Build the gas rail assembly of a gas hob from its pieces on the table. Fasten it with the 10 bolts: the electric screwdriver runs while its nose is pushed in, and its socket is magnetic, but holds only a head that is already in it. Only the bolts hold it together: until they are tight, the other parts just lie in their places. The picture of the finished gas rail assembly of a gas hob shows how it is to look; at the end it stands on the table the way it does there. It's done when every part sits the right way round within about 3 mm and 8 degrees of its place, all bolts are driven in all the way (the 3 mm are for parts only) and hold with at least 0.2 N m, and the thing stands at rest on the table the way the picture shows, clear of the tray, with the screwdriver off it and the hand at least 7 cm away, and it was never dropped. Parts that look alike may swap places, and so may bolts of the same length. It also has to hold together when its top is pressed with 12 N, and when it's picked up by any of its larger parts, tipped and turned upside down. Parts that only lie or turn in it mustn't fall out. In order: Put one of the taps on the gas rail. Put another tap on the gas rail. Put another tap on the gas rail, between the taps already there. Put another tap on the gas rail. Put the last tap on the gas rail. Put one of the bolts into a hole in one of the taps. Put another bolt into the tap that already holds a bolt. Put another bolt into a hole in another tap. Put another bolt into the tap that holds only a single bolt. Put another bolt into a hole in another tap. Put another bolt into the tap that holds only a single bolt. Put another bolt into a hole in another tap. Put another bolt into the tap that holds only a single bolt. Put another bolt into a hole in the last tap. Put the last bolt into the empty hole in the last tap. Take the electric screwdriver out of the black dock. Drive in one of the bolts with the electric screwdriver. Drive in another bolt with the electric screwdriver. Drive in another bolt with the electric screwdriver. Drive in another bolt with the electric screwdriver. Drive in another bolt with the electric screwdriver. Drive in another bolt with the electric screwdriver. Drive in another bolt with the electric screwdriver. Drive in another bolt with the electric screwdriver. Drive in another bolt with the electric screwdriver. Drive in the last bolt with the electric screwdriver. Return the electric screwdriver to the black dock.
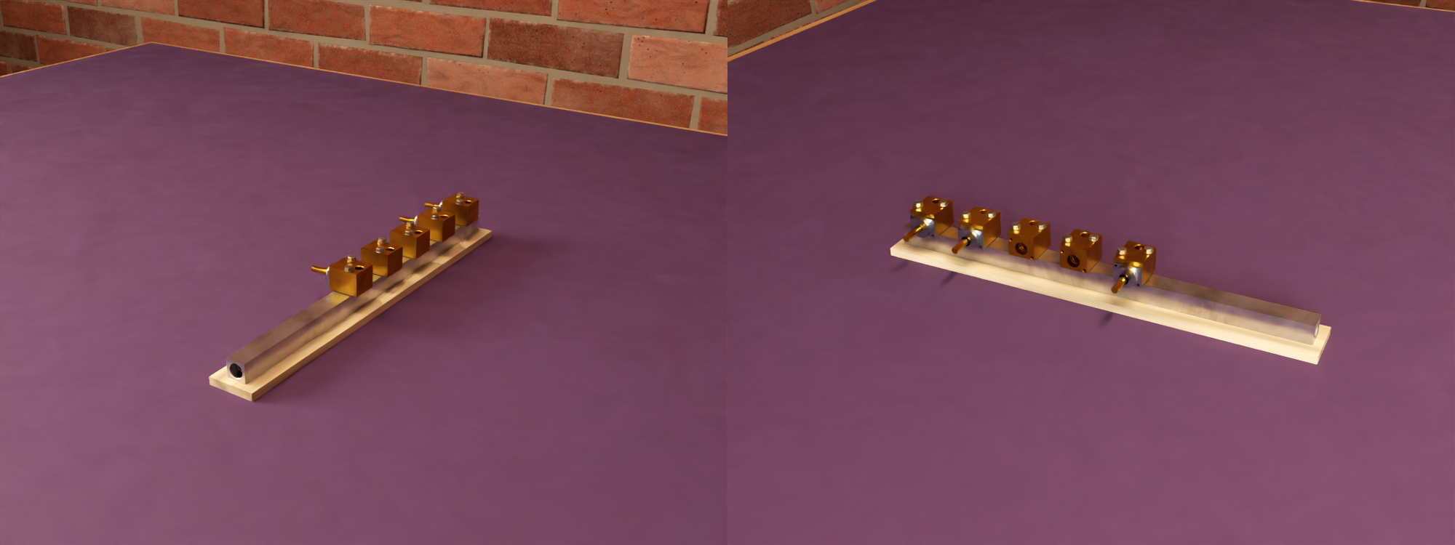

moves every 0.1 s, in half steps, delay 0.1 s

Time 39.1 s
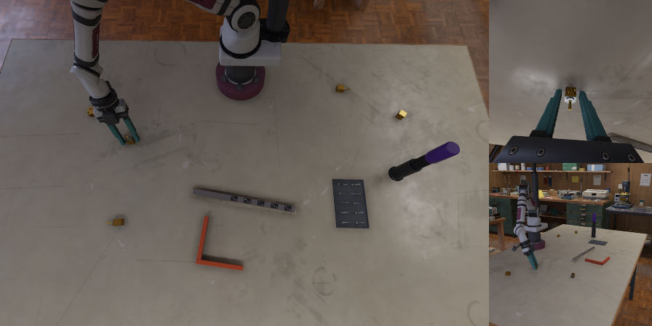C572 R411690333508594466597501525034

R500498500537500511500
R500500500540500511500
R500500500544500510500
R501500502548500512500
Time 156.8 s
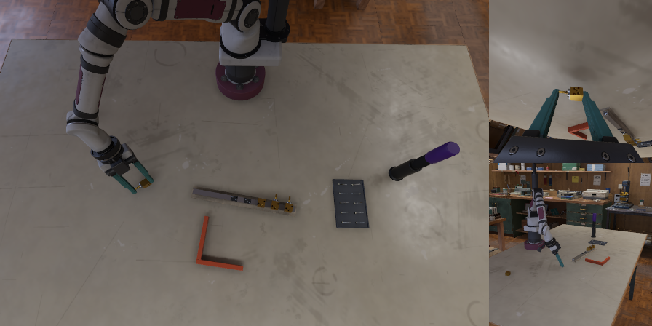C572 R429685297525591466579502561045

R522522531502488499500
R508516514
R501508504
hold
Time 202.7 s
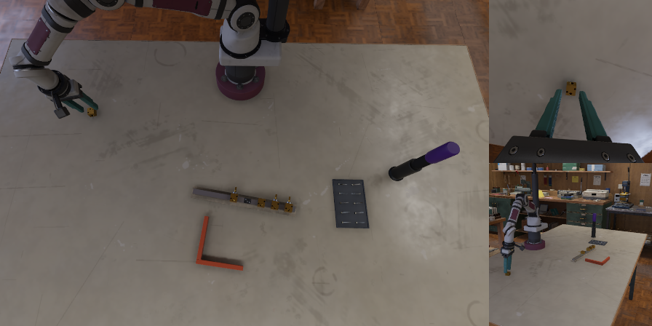C572 R373686360497599514403500478034

R499514498
R497520500
R498520501
R500516500
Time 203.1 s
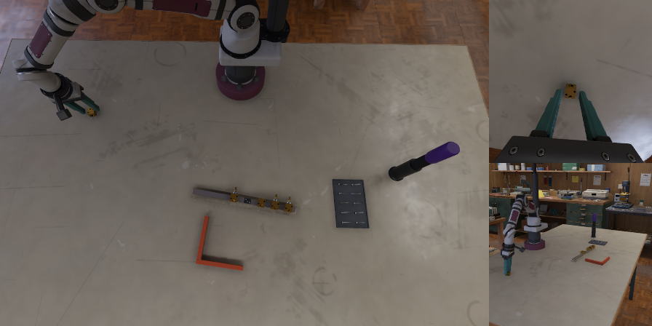C572 R373689360497599514403500478034

R500510500
hold
hold
R500500500500500500466
hold
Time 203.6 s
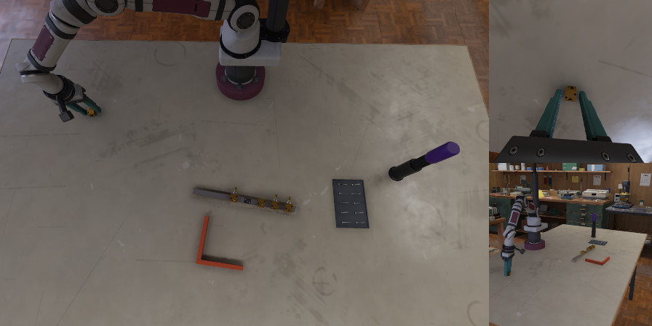C572 R373691360497599514403500478034

hold
hold
hold
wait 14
R500496500
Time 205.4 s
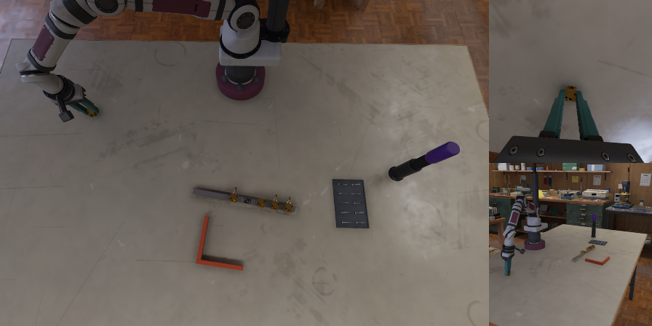C572 R373691360497599514403500478020

R500490500
R506472498500498500500
R515454490500494500500
R544452475502484499500
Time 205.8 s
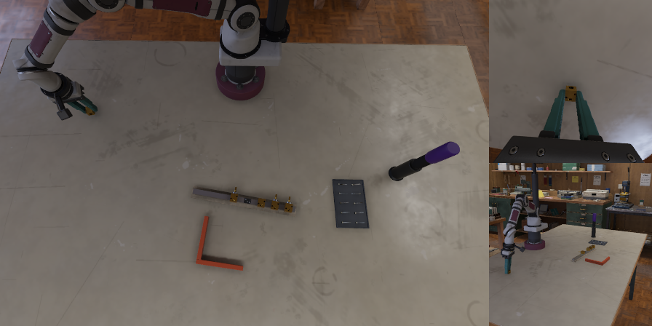C572 R374687360496599513403499476020

R570456459500472497500
R583468453500458497500
R586478451500448497500
R588486450500446497500
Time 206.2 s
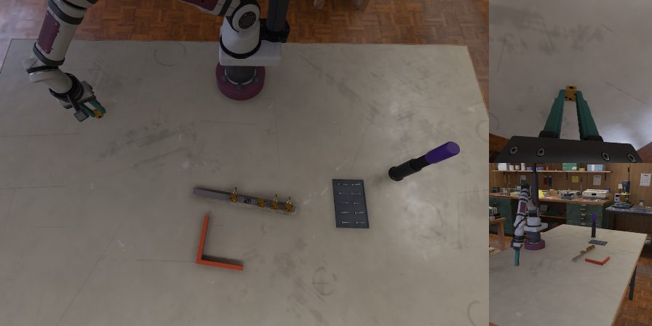C572 R388678351492599512412499453020

R589490448500444497500
R588494447500444497500
R588496447500444497500
R587496448500444497500
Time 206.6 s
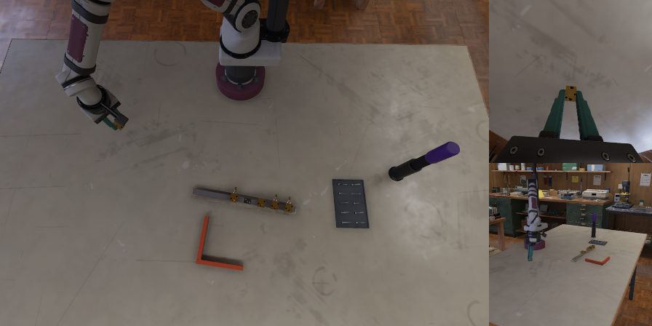C572 R407676340488599509438500422020

R585496449500444497500
R585496449500444497500
R586496451500444497500
R588496450499444498500
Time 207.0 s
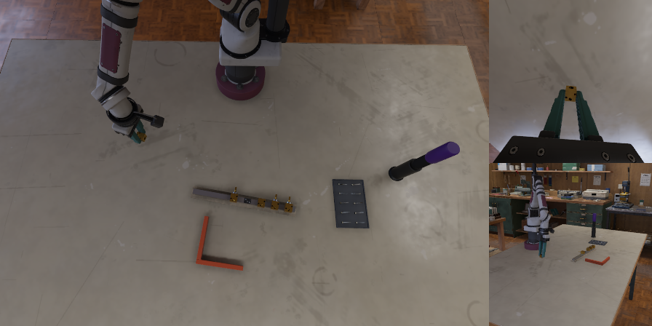C572 R425675329485599504475501403020

R588496450497444497500
R588496450499444496500
R588496450500444497500
R588496447500444497500
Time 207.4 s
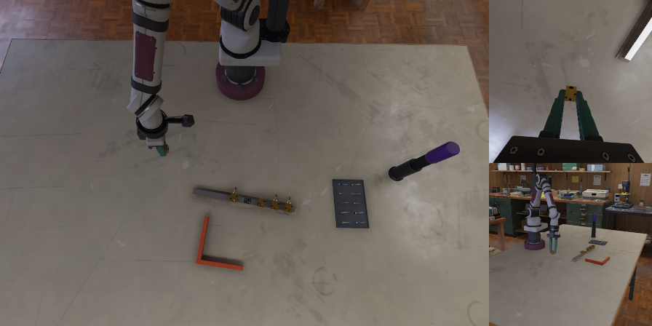C572 R444674318485599498516501401020

R588496447500444497500
R588496447499444498500
R588496450499444498500
R587496448499442496500
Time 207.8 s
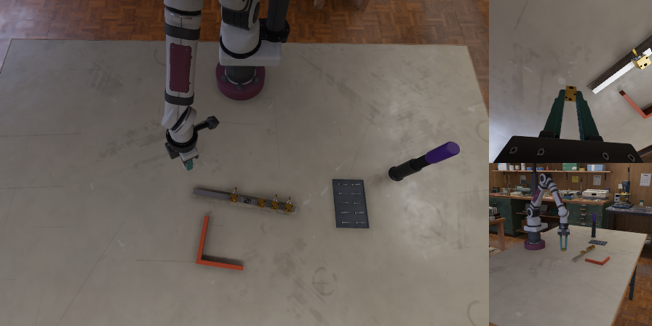C572 R463673307486599493554502416020

R587496448499442496500
R587496448499444498500
R588498447499444498500
R590504446500444497500
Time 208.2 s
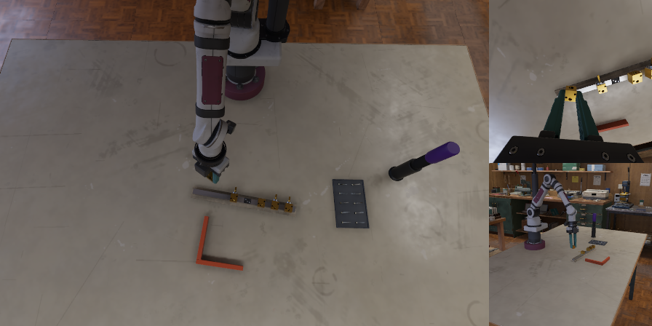C572 R481672296491599489583502445020

R588510447500446497500
R584522451497458497500
R573534457497470497500
R547542470499482498500
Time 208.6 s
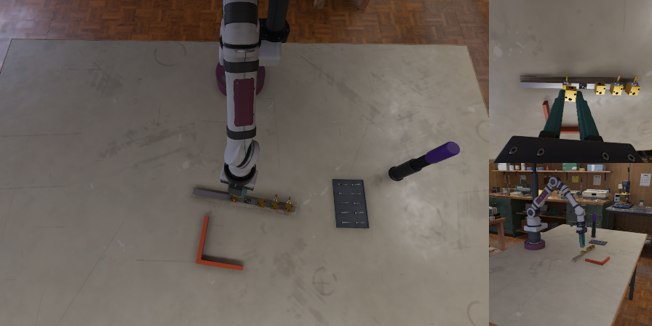C572 R499676286496599487597501476020

R524544486
R511532494
R503516497
hold
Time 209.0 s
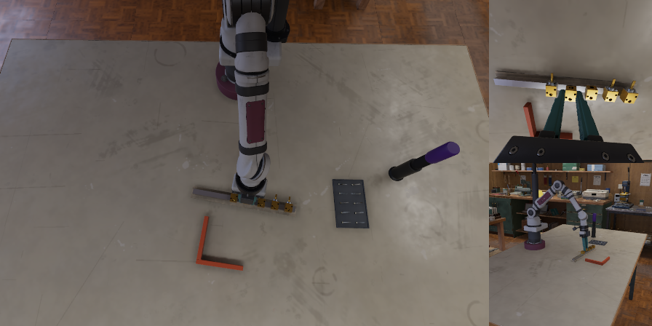C572 R504683283497599486598501481020

R500502500
hold
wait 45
R501504502
hold
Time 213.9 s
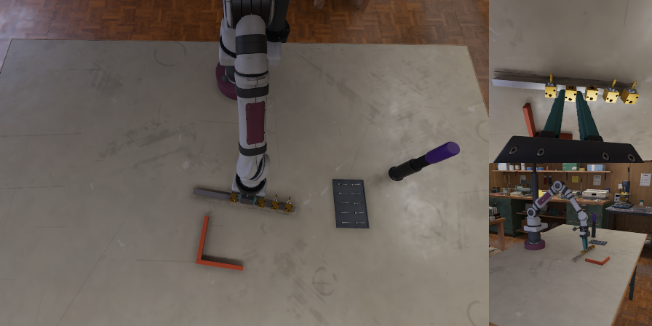C572 R504684283497599486598501481020

R502504499
R502506499
R500508500
hold
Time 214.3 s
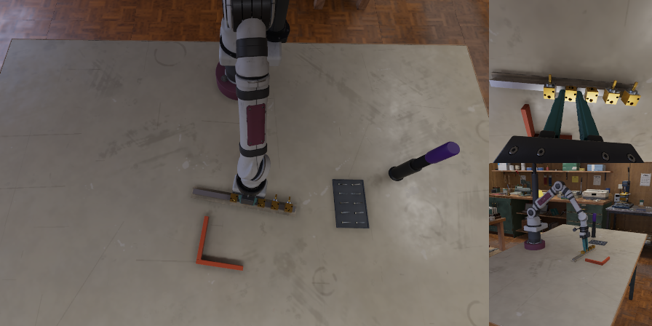C572 R504685283497599486598501481020

hold
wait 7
R500502500500500500514
R500502500500500500508
hold
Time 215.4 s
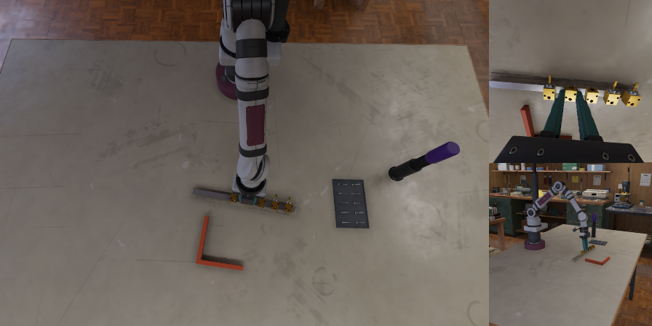C572 R504686283497599486598500481023

hold
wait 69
R500498500
R500494500
R503480500
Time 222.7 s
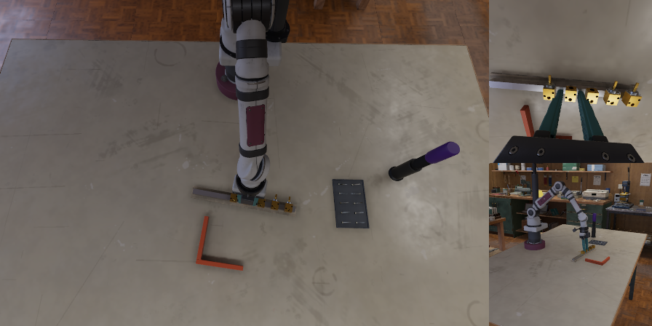C572 R504686283497599486598500481028

R506460501
R527454501500498500500
R565466501500494500500
R594478502497490500500
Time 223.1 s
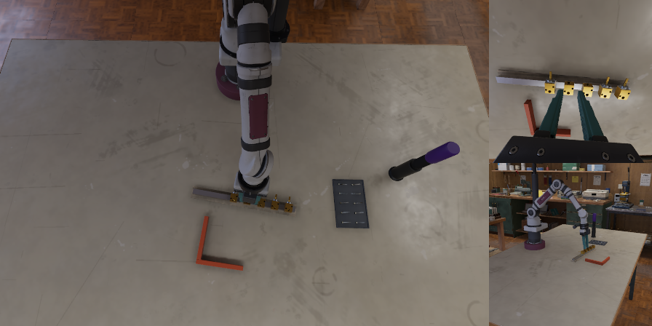C572 R507679283497599486598500482028

R602484502497488500500
R605488503499488498540
R605490503499488498540
R605490503497488497540
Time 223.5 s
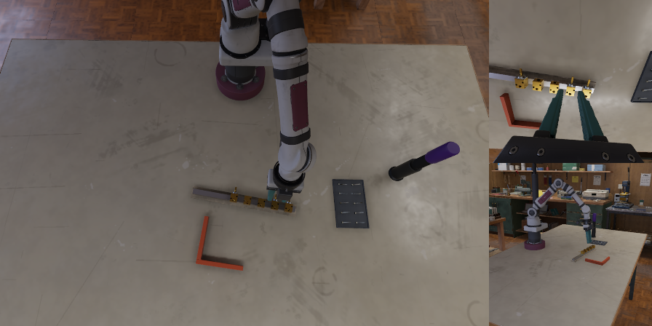C572 R527675283497599484599501489028

R605488503497486497540
R605490503497486497528
R604490501496486498500
R604490501496488498500
